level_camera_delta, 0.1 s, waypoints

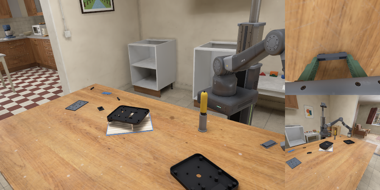R 528 612 518, -2 100 1, 33 0 94, 63. Base. Camera 630, -3 40 92, 100 8 0

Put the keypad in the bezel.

R500495500500500500492 B501500500
